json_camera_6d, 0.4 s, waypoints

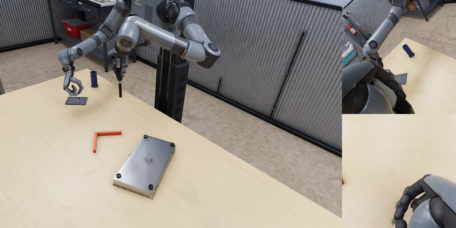R -503 -112 1388, 68 68 28, -61 74 -30, 0, tips 16 39 107, 24 51 108, 6 44 68, -13 41 60. L -225 -188 1114, -8 81 58, 61 50 -62, 24, tips 16 -28 123, 25 -68 124, 6 -70 124, -14 -43 57. Base. Camera 848, 9 -81 -57
{"right": {"position": [-0.503, -0.112, 1.388], "rotation": [0.404, -0.033, -0.914, -0.610, 0.735, -0.296], "gripper": 0.000, "thumb": [0.016, 0.039, 0.107], "index": [0.024, 0.051, 0.108], "middle": [0.006, 0.044, 0.068], "ring": [-0.013, 0.041, 0.060]}, "left": {"position": [-0.225, -0.188, 1.114], "rotation": [0.790, -0.300, 0.534, 0.607, 0.501, -0.617], "gripper": 0.024, "thumb": [0.016, -0.028, 0.123], "index": [0.025, -0.068, 0.124], "middle": [0.006, -0.070, 0.124], "ring": [-0.014, -0.043, 0.057]}, "base": [0.000, 0.000, 0.000]}

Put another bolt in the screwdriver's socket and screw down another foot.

{"right": {"position": [-0.476, -0.111, 1.363], "rotation": [0.190, -0.156, -0.969, -0.505, 0.831, -0.232], "gripper": 0.000, "thumb": [0.018, 0.041, 0.105], "index": [0.024, 0.049, 0.107], "middle": [0.006, 0.044, 0.068], "ring": [-0.013, 0.041, 0.061]}, "left": {"position": [-0.285, -0.217, 1.139], "rotation": [0.714, -0.351, 0.606, 0.695, 0.466, -0.548], "gripper": 0.009, "thumb": [0.021, -0.062, 0.109], "index": [0.025, -0.051, 0.119], "middle": [0.006, -0.051, 0.117], "ring": [-0.013, -0.043, 0.057]}, "base": [0.000, 0.000, 0.000]}
